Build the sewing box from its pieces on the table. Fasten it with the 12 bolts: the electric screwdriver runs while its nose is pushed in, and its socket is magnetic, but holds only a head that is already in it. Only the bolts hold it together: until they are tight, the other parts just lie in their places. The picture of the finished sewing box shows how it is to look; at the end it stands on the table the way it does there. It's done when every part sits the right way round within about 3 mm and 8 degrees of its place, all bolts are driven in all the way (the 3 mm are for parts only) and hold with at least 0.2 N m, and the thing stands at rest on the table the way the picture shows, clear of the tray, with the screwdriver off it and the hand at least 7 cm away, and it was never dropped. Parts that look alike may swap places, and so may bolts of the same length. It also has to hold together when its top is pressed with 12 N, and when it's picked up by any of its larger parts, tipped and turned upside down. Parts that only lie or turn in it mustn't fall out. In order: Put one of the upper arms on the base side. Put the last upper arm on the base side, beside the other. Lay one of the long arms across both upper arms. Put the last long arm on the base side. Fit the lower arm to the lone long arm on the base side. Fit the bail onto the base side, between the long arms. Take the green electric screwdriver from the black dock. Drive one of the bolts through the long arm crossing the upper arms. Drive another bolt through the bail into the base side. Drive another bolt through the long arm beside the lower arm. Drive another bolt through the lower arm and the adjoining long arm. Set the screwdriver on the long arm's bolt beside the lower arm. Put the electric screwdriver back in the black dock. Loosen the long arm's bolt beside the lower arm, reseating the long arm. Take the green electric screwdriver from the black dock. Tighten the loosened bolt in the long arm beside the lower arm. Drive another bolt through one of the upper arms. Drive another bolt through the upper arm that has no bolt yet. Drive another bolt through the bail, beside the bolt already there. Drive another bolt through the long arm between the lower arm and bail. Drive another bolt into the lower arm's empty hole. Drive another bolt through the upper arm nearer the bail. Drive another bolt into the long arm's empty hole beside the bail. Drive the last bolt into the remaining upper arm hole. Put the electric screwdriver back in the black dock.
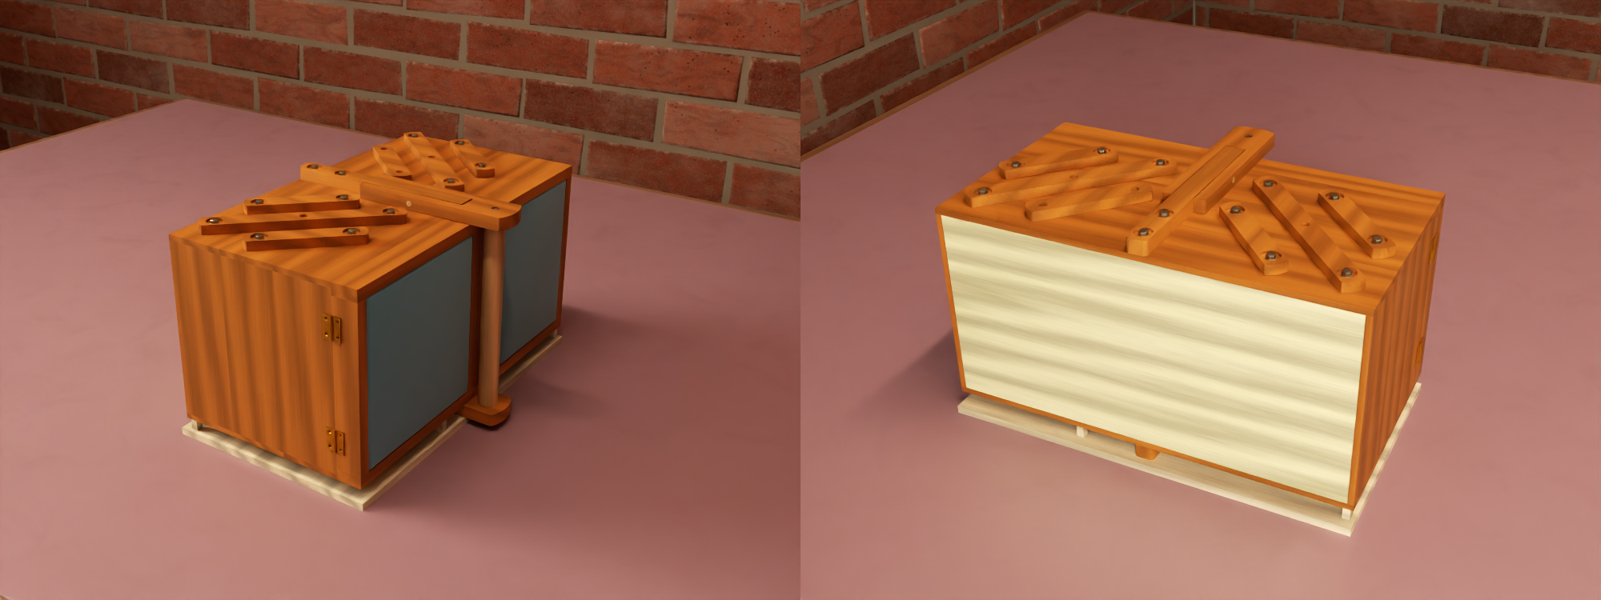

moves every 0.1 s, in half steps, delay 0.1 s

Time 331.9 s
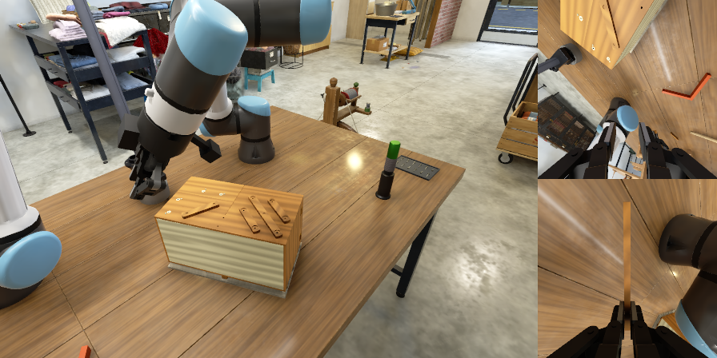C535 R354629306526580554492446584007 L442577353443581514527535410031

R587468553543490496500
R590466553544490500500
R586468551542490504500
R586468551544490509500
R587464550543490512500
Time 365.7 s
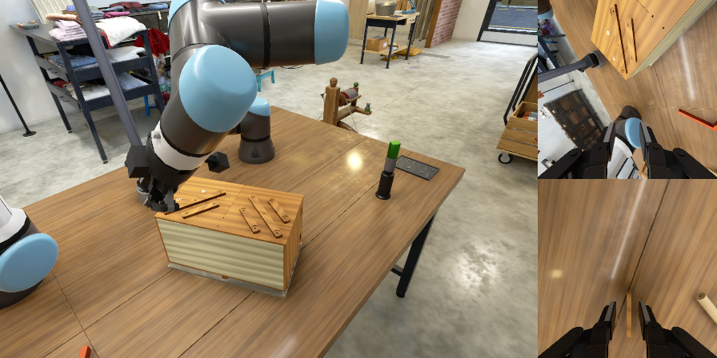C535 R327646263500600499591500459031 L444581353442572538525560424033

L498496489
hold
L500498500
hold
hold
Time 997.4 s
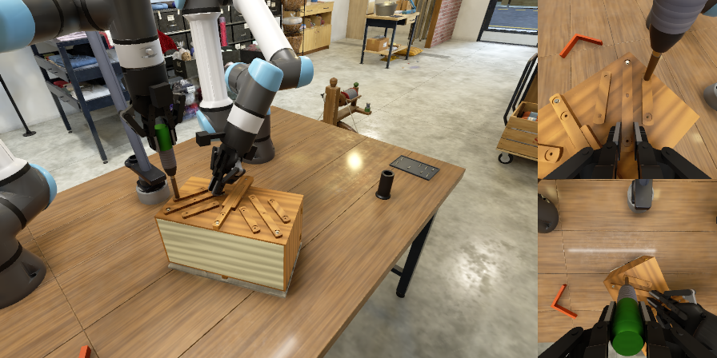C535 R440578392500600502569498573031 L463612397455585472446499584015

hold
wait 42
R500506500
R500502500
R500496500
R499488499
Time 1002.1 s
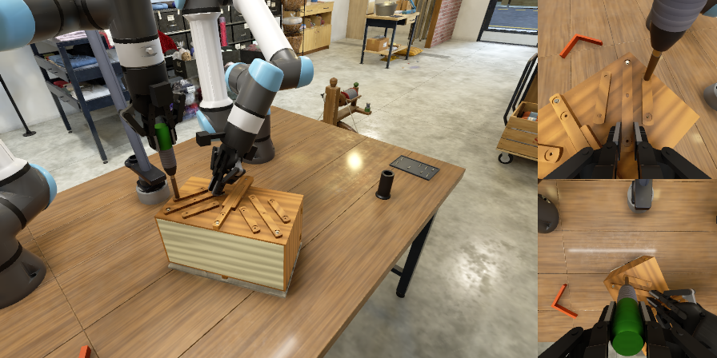C535 R440577392500600502569498573031 L463612397455585472446499584015

R497482494
R496478481
R494484470
R492492461
R492498461
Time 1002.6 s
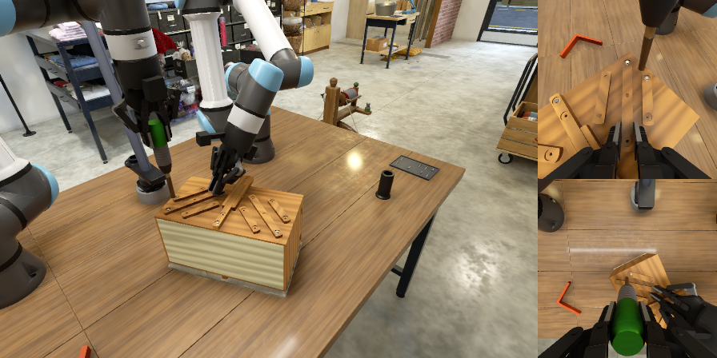C535 R439573387501600502569498573031 L463612397455585472446499584015

R493504466
R494506476
R498508489
R502508496
R503508500
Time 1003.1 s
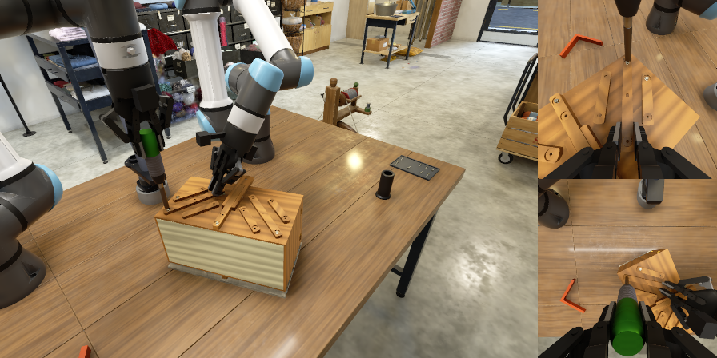C535 R438575381500600502569499573031 L463612397455585472446499584015

R501506501
hold
R500502500
hold
R500502500
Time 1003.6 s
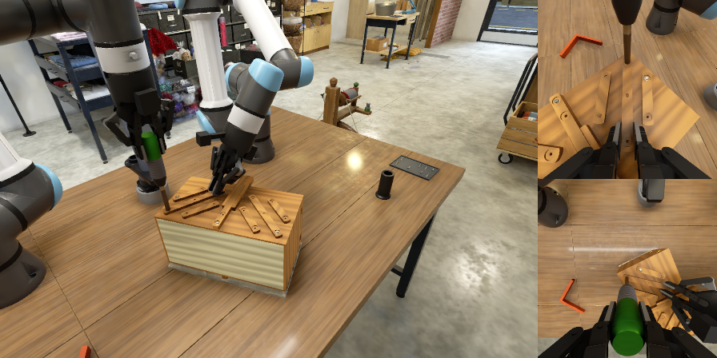C535 R438577381500600502569499573031 L463612397455585472446499584015

R500502500
R500504500
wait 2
R500506500
hold
R500506500
hold
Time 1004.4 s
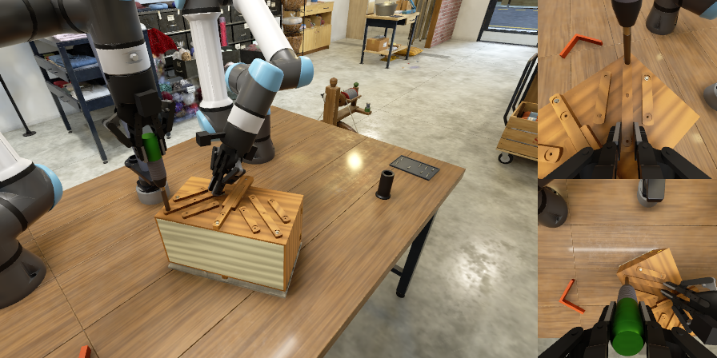C535 R438577381500600502569499573031 L463612397455585472446499584015

R500506500
R500508500
hold
hold
hold
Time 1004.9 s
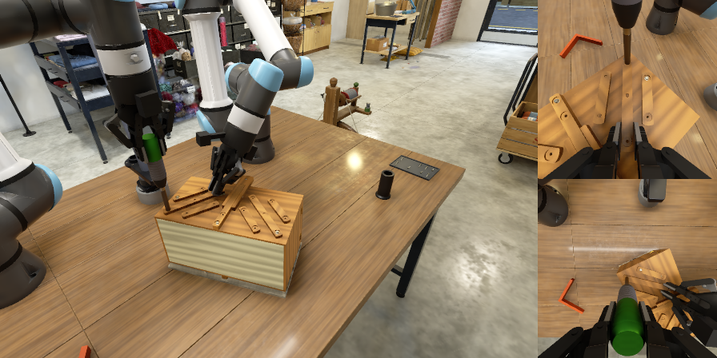C535 R438577381500600502568499573031 L463612397455585472446499584015

hold
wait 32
R499508499
hold
R500506500
hold
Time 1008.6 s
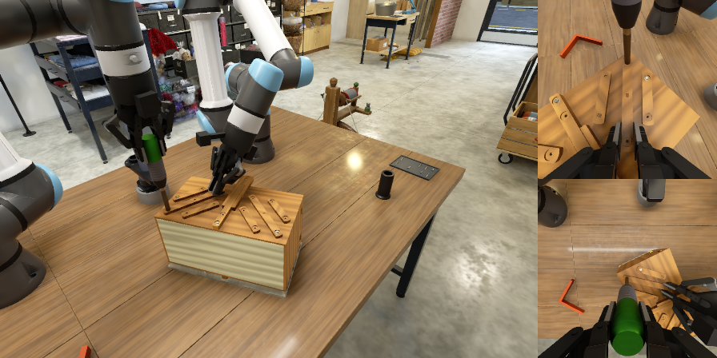C535 R438578381500600502569498573031 L463612397455585472446499584015

hold
hold
hold
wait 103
L500500500500500500515
L500500500500500500508
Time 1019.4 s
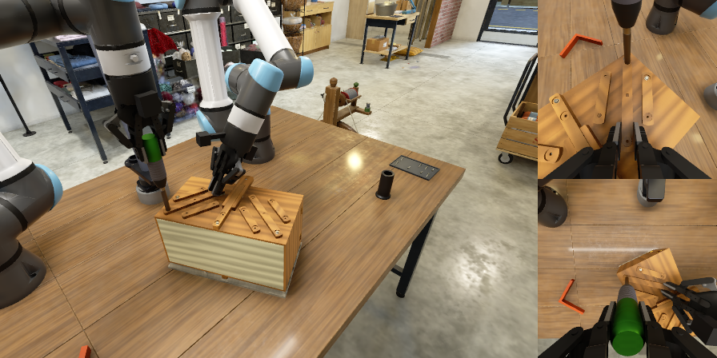C535 R438578381500600502569499573031 L463612397455585472446499584015

hold
hold
hold
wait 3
L501496501
L504490504
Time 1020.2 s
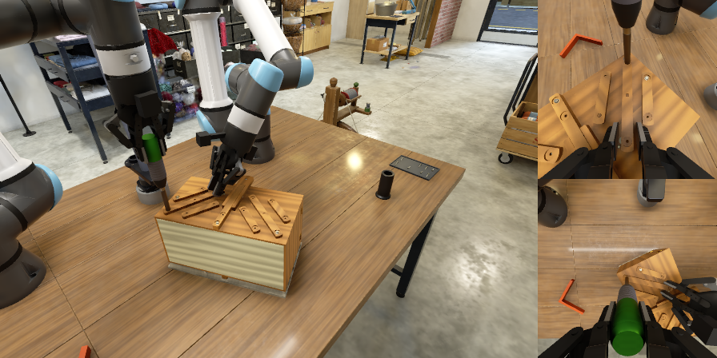C535 R438578381500600502569499573031 L463612397455585472446499584023

L507484505
L506474503500502500500
L506464500499504501500
L503452494498508504500
L498446486498514510500
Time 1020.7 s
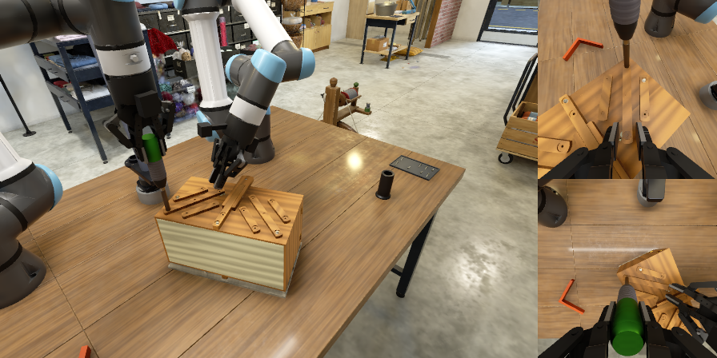C535 R438578381500600502569499573031 L464606398454584471447500585023

L491442473497522514500
L486442464494530517500
L482448457494536520500
L480458455493540522500
L483472455495542524500
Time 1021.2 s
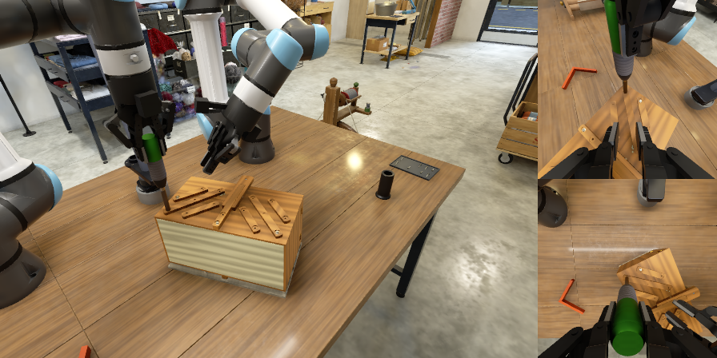C535 R438577381500600502569499573031 L461591391439577480467499594023

L487488457496542525500
L489506461498544524500
L490518468501544521500
L490524471502546520500
L487528471504546519500
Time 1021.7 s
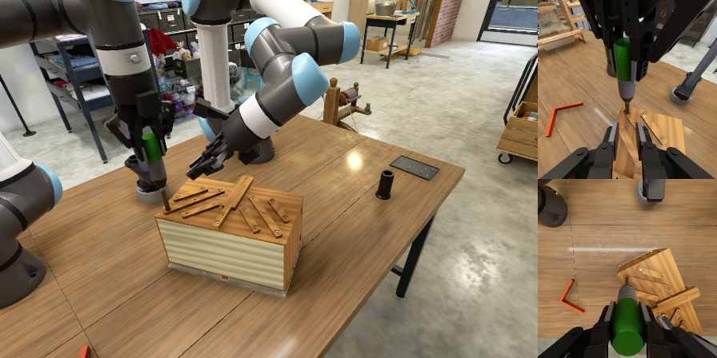C535 R438577381500600502569499573031 L458588380422562505506499600023

L481528474506546516500
L480524478507546513500
L475522479505548512500
L474522483505546512500
L472522488507546510500
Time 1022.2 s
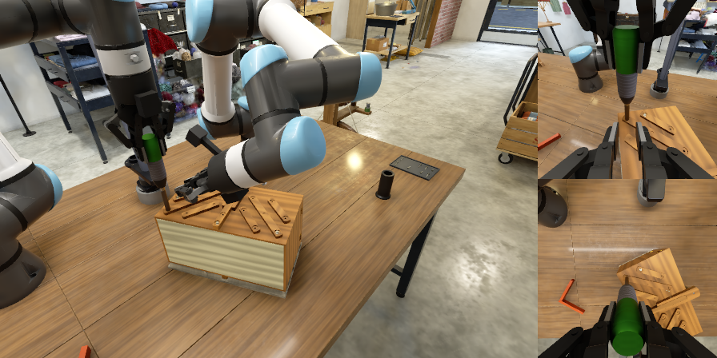C535 R438577381500600502569499573031 L453594373424551541547500588023

L472522490507548507500
L473522495505548506500
L475522499506546503500
L474522505506542503500
L474522510504538502500
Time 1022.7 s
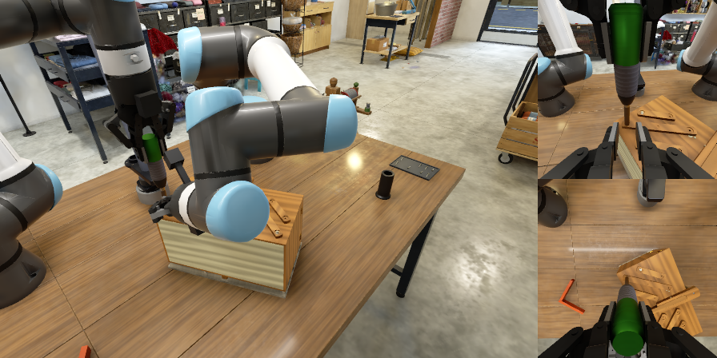C535 R438577381500600502569499573031 L445600371449545573582500557023

L478518512501530501500
L483514511501522501500
L491510508503516500500
L494506505
L497504503500504500500
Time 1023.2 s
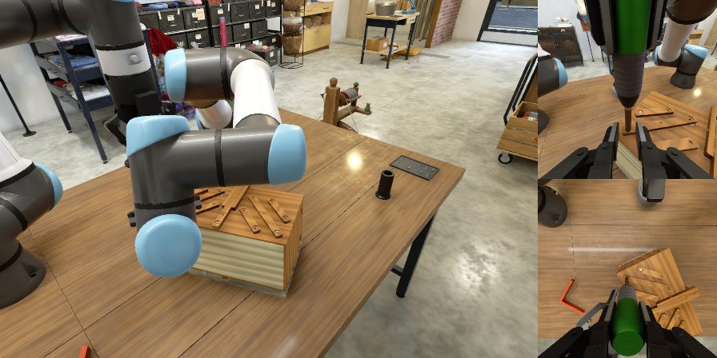C535 R438578381500600502569498573031 L441604374466543584593500538023

hold
hold
hold
hold
hold
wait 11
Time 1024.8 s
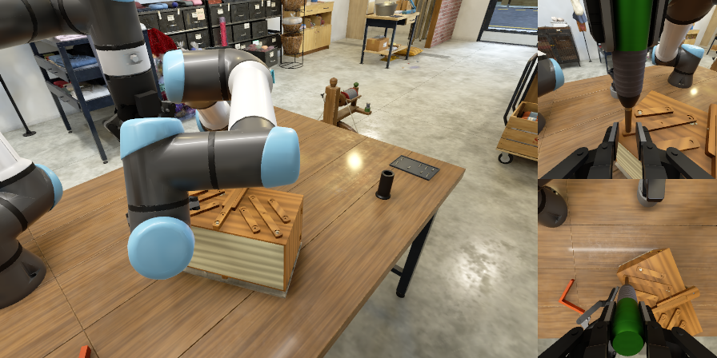C535 R438578381500600502569499573031 L440604374467543584593500537023

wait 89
L499502501
L497504506
L495506510
L495508515
L494508520
L492508518
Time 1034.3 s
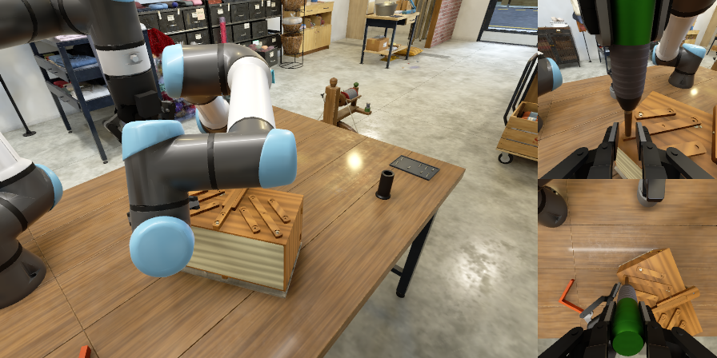C535 R438578381500600502569499573031 L439606377467543584593500537023

L494508517
L495506513
L497504508
L497504506
hold
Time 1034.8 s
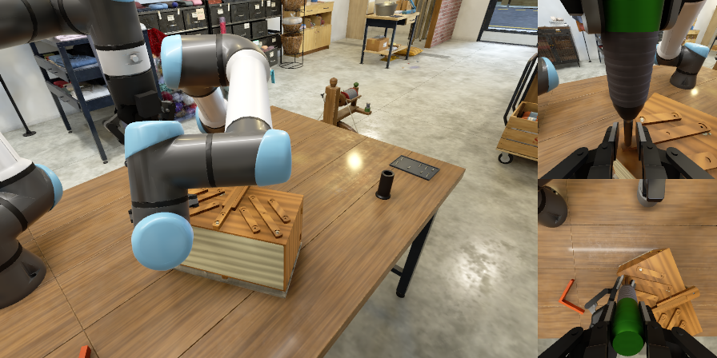C535 R438578381500600502569499573031 L438607381467543584593500537023

L500500503
L501500501500500500477
hold
hold
hold
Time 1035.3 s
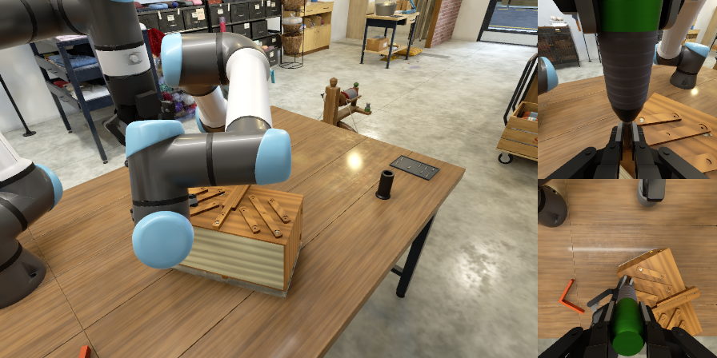C535 R438578381500600502569498573031 L438608381467543584593500537010

hold
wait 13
L499500499500498500500
L499500499500496500500
L500500500500492500500
L499500499500488500500
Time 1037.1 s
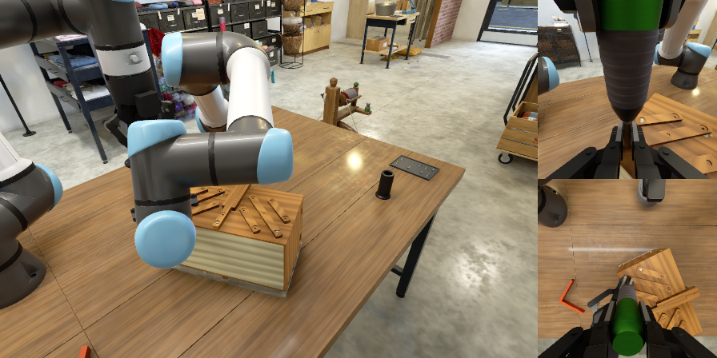C535 R438578381500600502569499573031 L438608381464543583592500539009

L499500499500486500500
L499500499500488500500
L499500499500488500500
L497500500500486500500
L499500499500486500500
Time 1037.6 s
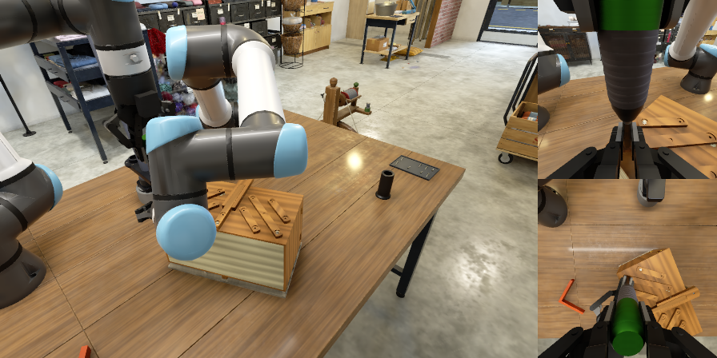C535 R438578381500600502569498573031 L438608381456543579587500549009

L499500499499486501500
L499500499500486500500
L499500499500486500500
L499500499500486500500
L499500499500486500500
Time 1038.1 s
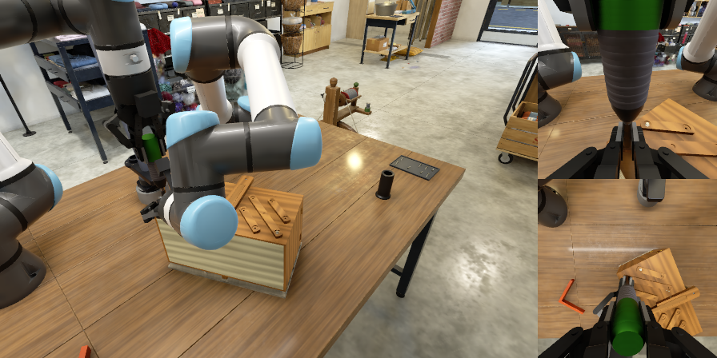C535 R438578381500600502569498573031 L438608381446543573580500560009

L500500497500488500500
L500498497499488501500
R500508500 L500498497500486500500
L499498499500486500500
L499498499500488500500
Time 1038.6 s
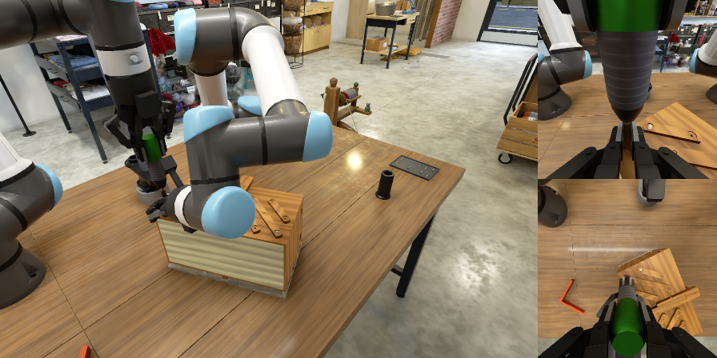C535 R438578381500600502569498573031 L438608381438543565572500569009

L499498499500492500500
hold
L499498499499498501500
hold
L499498499500498500500
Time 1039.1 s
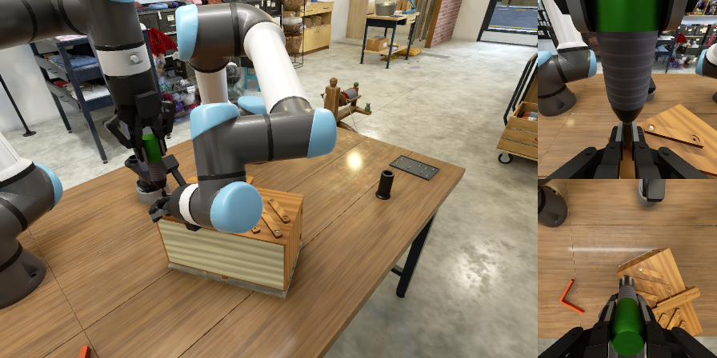C535 R438578381500600502569499573031 L438608381435543563569500572009

hold
hold
hold
hold
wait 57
L500500497499500501500
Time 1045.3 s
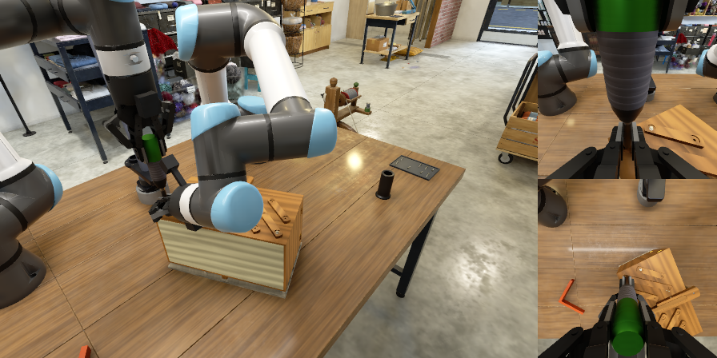C535 R438578381500600502569498573031 L438608381435543562569500572009

L500500497497500503500
L499500499496498504500
L499500499496498504500
L499500499494500505500
hold
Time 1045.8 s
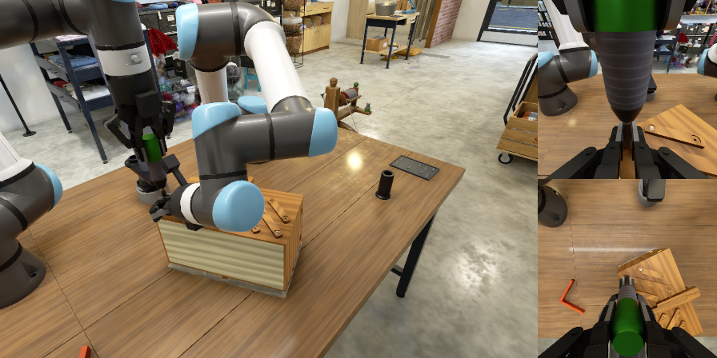C535 R438578381500600502569499573031 L438608381434543562569501573009

L499500499494500505500
hold
L499500499494500505500
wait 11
L499500499496498504500
L499500499496496504500
L499500499496492504500
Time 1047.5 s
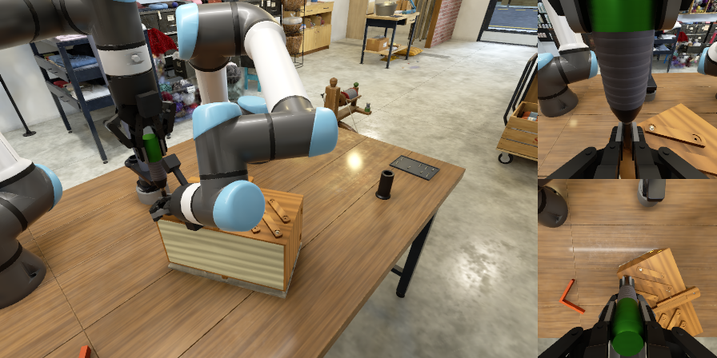C535 R438578381500600501569499573031 L438608381434543561568502573010

L499500499494488505500
L499500499494488505500
L499500499496488504500
L499500499496488504500
L500500497494488505500
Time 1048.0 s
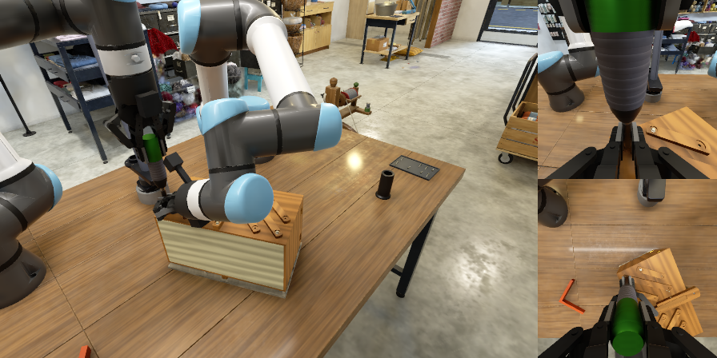C535 R438578381500600501569499573031 L438608381429543555562502579010

L500502497494488505500
L500502497496486504500
L500502500496488504500
L500500500494488505500
L499500499496490504500
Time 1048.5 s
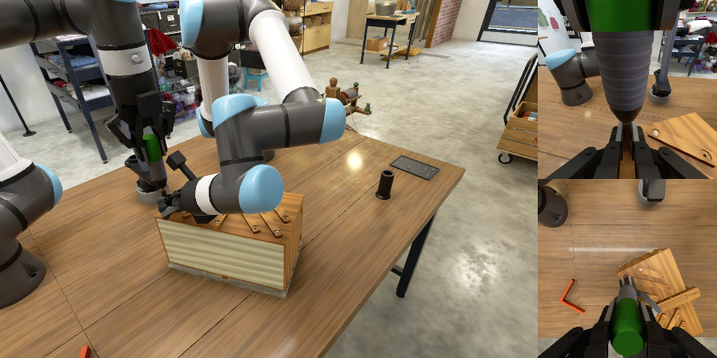C535 R438578381500600501569499573031 L438608381423543546552502585010

L499502499496494504500
hold
hold
hold
hold
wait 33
